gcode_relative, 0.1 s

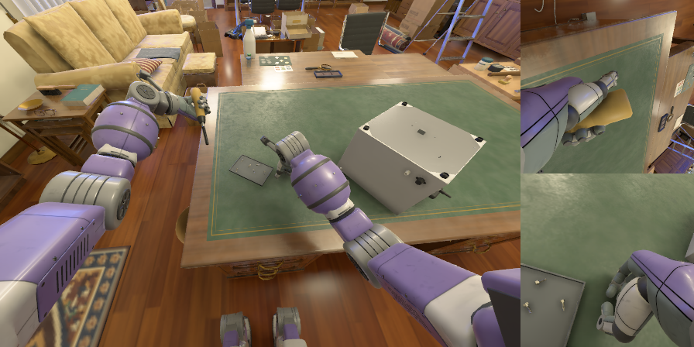R 532 -116 11, -8 32 -94, 67 -68 -28, 2, tips 17 34 106, 18 60 108, 6 43 74, -10 40 66. L 747 109 206, 46 -88 6, -31 -9 95, 0, tips 66 -95 79, 21 -34 83, 5 -29 68, -12 -32 64. Base. Head -5 54. Camera 159 -7 544, 59 -5 -81, -9 -100 0

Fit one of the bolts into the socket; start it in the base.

T1 G91 G1 X1.3 Y0.8 Z3.8 A-0.6 B-0.4 C1.0 S3.6
T1 M100 (thumb) 0.0 -2.1 0.0
T1 M100 (index) 0.2 2.4 -0.9
